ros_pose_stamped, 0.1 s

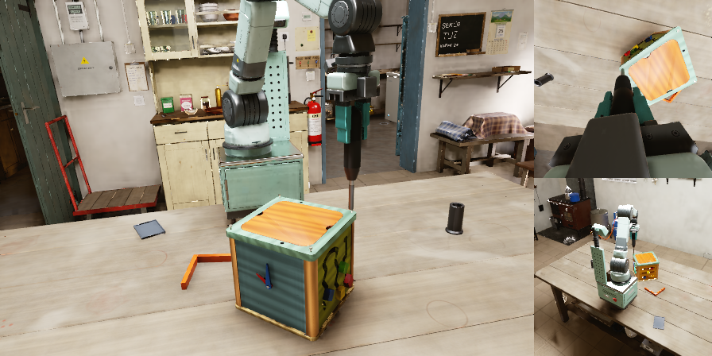R 445 140 369, -1 0 -100, 36 -93 0, 35. Camera 1130 -139 536, -94 14 -33, 16 98 -6
pose: {position: {x: 0.4445, y: 0.1405, z: 0.3688}, orientation: {x: -0.983, y: -0.185, z: 0.007, w: 0.001}}
gripper: {position: 0.0350}

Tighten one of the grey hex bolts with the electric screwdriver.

pose: {position: {x: 0.4446, y: 0.1405, z: 0.3703}, orientation: {x: -0.983, y: -0.184, z: 0.008, w: 0.000}}
gripper: {position: 0.0250}
